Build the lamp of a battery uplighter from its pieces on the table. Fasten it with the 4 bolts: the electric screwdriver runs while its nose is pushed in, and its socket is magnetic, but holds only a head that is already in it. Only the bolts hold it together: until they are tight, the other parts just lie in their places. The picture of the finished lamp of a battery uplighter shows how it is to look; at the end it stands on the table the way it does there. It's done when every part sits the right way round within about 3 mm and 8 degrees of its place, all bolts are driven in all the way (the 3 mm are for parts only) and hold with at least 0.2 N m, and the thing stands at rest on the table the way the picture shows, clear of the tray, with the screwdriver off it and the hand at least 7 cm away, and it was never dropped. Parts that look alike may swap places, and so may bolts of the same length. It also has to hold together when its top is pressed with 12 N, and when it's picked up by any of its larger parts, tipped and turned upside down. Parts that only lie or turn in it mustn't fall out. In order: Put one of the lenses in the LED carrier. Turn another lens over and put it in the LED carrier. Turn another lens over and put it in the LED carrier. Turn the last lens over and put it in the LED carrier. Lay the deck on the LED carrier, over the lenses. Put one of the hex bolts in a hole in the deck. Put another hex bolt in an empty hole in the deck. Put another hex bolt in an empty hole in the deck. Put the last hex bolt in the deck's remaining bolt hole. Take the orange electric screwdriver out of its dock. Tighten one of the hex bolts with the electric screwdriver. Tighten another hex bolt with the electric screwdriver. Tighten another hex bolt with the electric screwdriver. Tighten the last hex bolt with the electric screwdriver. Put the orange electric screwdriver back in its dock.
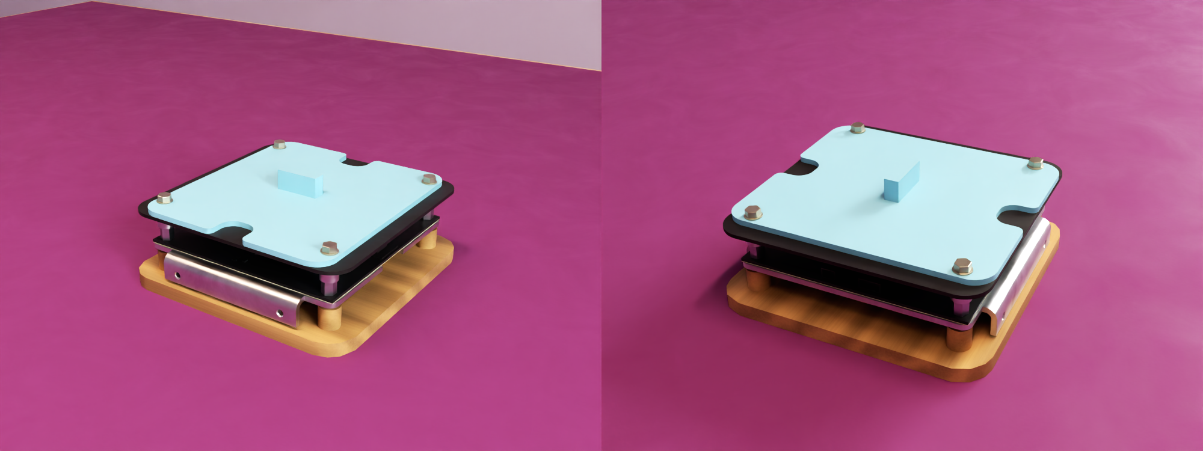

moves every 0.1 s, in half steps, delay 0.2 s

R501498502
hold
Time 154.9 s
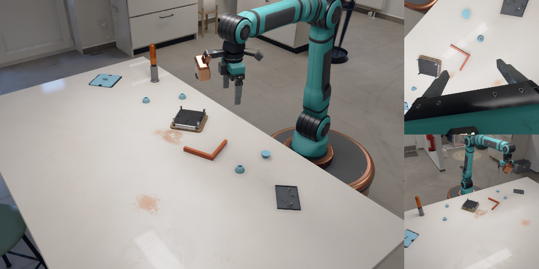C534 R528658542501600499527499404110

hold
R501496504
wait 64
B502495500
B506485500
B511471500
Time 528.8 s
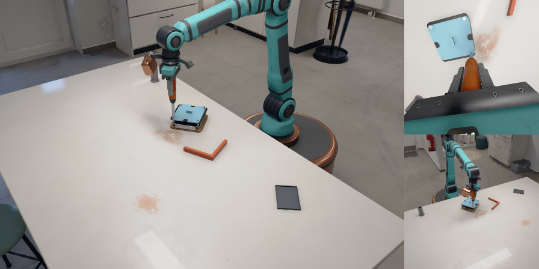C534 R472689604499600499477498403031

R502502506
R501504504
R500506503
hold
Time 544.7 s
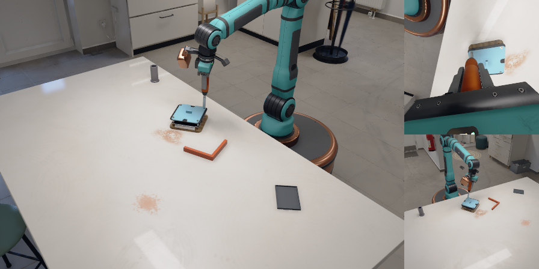C534 R506688619495599514477512403031

hold
R501498502
R503506503
R503510503
R503508503
R501504504499500498500
R498502510493500498500
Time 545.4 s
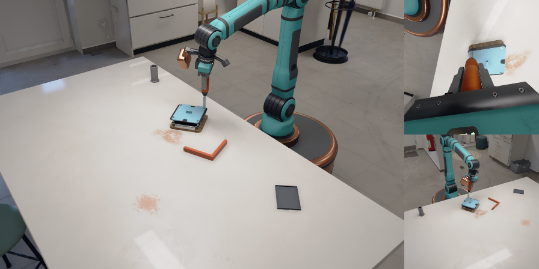C534 R506689619495599514477512403031

R497500515488500495500
R496500520483500496500
R495502522483500496500
R495502522483500496500
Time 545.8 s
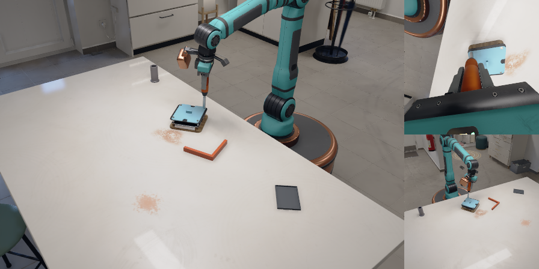C534 R506689620497600509477508403031

R496502520486500496500
hold
hold
R500502500
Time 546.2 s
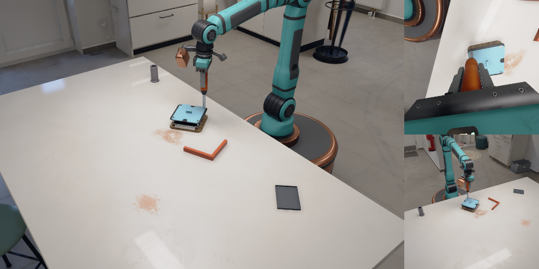C534 R505689624500600498477498403031

hold
R503502500
R504500502
R504500505
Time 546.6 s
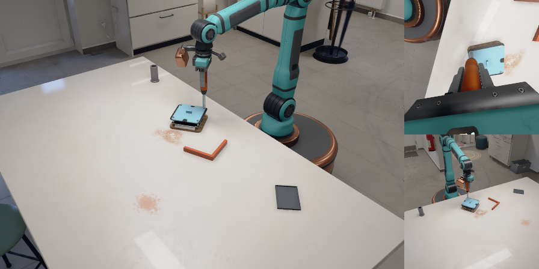C534 R505689624500600499478499403031

hold
R501504504
R501506502
hold
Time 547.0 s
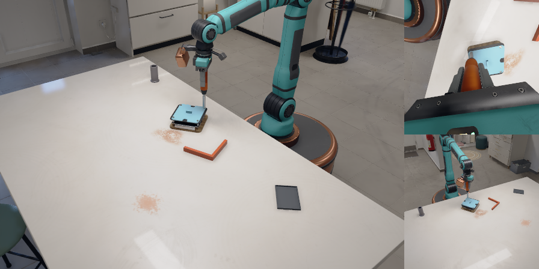C534 R505689624499600498477498403031

R501504502
hold
hold
hold
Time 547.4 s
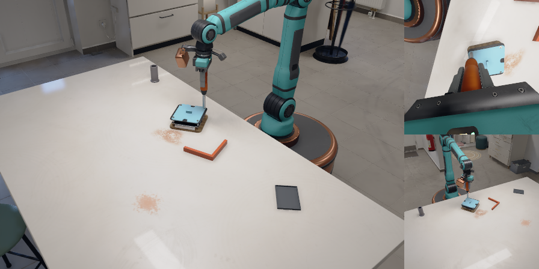C534 R505690624500600498478498403031

hold
hold
hold
hold
